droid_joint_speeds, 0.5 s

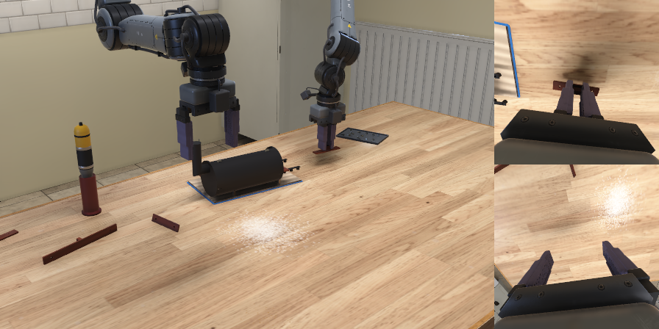R joints 22 2 4 77 1 -100 -5, 557 -283 266, 0 0 -100, 0 100 0, 94. L joints 38 48 -94 82 -40 -26 104, 312 310 58, -1 0 -100, 17 99 0, 17. Torso joints 664. Base. Camera 1395 -881 647, -72 59 -38, 64 77 -1

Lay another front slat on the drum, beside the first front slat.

[0.00, 0.00, 0.00, -0.01, 0.00, 0.01, 0.00, 0.00, 0.20, -0.13, -0.22, 0.15, -0.09, -0.08, -0.61, 1.00, 0.002, 0.000, 0.000, 0.000]
